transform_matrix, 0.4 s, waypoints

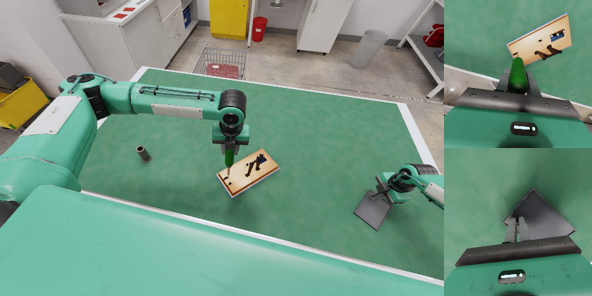R 547 -551 17, 0 0 -100, -96 -26 0, 6. L 483 73 241, 3 0 -100, 17 -99 0, 33. Base. Camera 126 15 774, 56 14 -82, 23 -97 0
right matrix: 0.264 -0.965 0.004 0.547 -0.965 -0.264 -0.002 -0.551 0.003 -0.004 -1.000 0.017; gripper: 0.006
left matrix: 0.985 0.171 0.031 0.483 0.171 -0.985 0.004 0.073 0.031 0.002 -1.000 0.241; gripper: 0.033
base: 0.000 0.000 0.000

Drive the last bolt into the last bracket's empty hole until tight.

right matrix: 0.263 -0.965 -0.003 0.541 -0.965 -0.263 0.003 -0.554 -0.003 0.003 -1.000 0.015; gripper: 0.000
left matrix: 0.985 0.171 0.032 0.483 0.171 -0.985 0.004 0.074 0.032 0.001 -0.999 0.242; gripper: 0.023
